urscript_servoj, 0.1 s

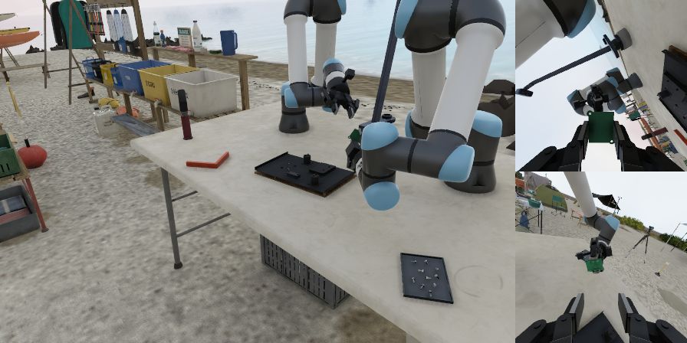R joints 51 16 134 221 91 -21, 322 104 243, 61 72 -33, 79 -52 34, 47. L joints -16 30 102 33 56 -126, 409 241 201, -64 -76 14, 31 -42 -85, 32. Camera 1263 898 590, -54 -73 -41, -79 61 -6
servoj([0.8831, 0.2855, 2.3454, 3.8568, 1.5884, -0.3602]) # right
rq_move(114) # right
servoj([-0.2744, 0.5262, 1.7849, 0.5722, 0.9827, -2.1975]) # left
rq_move(158) # left

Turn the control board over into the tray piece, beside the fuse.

servoj([0.9058, 0.3574, 2.3084, 3.9657, 1.6081, -0.4937]) # right
servoj([-0.2112, 0.5691, 1.7894, 0.4731, 0.9261, -2.2845]) # left
rq_move(187) # left
